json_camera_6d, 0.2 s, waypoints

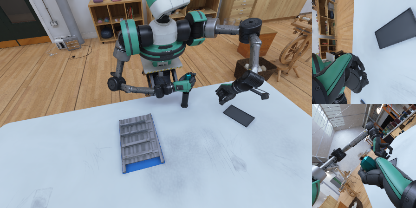R 218 -165 848, 67 -59 44, 70 33 -63, 0, tips 36 65 101, 20 36 70, 5 35 70, -9 30 67, -21 28 66. L 334 -4 785, -50 69 52, -29 43 -85, 0, tips 18 -37 106, 19 -57 108, 6 -44 74, -10 -40 66, -21 -40 59. Base. Camera 694, -5 -70 -71
{"right": {"position": [0.218, -0.165, 0.848], "rotation": [-0.229, -0.736, -0.637, 0.705, 0.326, -0.630], "gripper": 0.000, "thumb": [0.036, 0.065, 0.101], "index": [0.020, 0.036, 0.070], "middle": [0.005, 0.035, 0.070], "ring": [-0.009, 0.030, 0.067], "little": [-0.021, 0.028, 0.066]}, "left": {"position": [0.334, -0.004, 0.785], "rotation": [0.812, 0.583, 0.016, -0.294, 0.433, -0.852], "gripper": 0.000, "thumb": [0.018, -0.037, 0.106], "index": [0.019, -0.057, 0.108], "middle": [0.006, -0.044, 0.074], "ring": [-0.010, -0.040, 0.066], "little": [-0.021, -0.040, 0.059]}, "base": [0.000, 0.000, 0.000]}

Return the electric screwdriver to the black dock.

{"right": {"position": [0.218, -0.162, 0.849], "rotation": [-0.218, -0.735, -0.642, 0.701, 0.340, -0.627], "gripper": 0.000, "thumb": [0.034, 0.074, 0.096], "index": [0.021, 0.043, 0.053], "middle": [0.005, 0.045, 0.054], "ring": [-0.011, 0.042, 0.049], "little": [-0.023, 0.039, 0.047]}, "left": {"position": [0.334, -0.004, 0.785], "rotation": [0.810, 0.586, 0.025, -0.290, 0.437, -0.852], "gripper": 0.000, "thumb": [0.017, -0.037, 0.106], "index": [0.019, -0.057, 0.108], "middle": [0.006, -0.044, 0.075], "ring": [-0.010, -0.040, 0.066], "little": [-0.021, -0.040, 0.059]}, "base": [0.000, 0.000, 0.000]}
